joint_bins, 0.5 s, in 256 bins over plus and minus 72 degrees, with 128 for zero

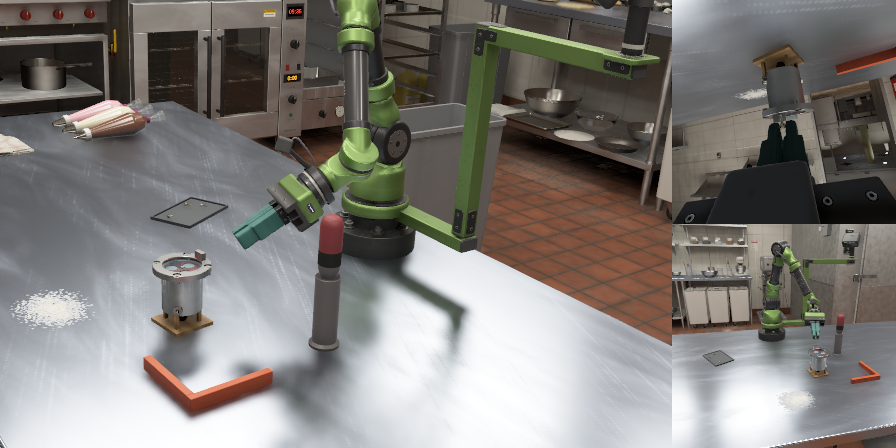R joints -8 16 37 138 -121 65 -54, 379 139 136, 82 -21 -54, 24 97 0, 6. Camera 1037 1230 657, -57 -74 -36, -81 59 6

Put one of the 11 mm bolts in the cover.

129 127 128 129 126 126 129 0
